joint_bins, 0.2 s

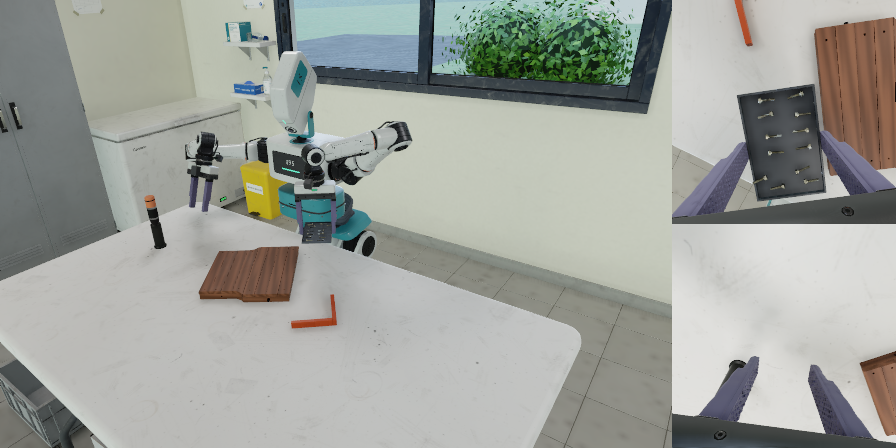R joints 92 48 -65 116 -96 104 -118, 468 -201 143, 34 1 -94, -4 100 0, 66. L joints -14 127 25 108 -54 85 68, 386 349 164, 1 0 -100, 62 -79 0, 96. Torso joints 187. Base. Camera 1432 1327 875, -68 -59 -44, -63 77 -4

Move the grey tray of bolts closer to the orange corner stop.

128 135 130 133 130 129 130 132 121 135 133 125 130 123 126 156 128 128 128 129
